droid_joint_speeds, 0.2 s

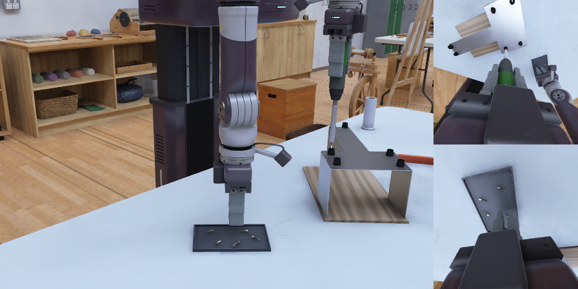R joints 27 86 9 81 0 4 108, 388 -355 798, 0 0 -100, -71 70 0, 11. L joints -37 57 -5 90 0 38 51, 439 -100 1070, 1 0 -100, 24 -97 0, 32. Torso joints 904. Base. Camera 944 -971 1231, -67 67 -32, 71 71 1

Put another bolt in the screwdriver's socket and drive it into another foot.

[0.00, 0.00, 0.00, 0.00, 0.00, 0.00, 0.00, 0.89, 0.00, 0.03, 0.02, -0.01, 0.00, -0.04, 0.00, 0.76, 0.000, 0.000, 0.000, 0.00]
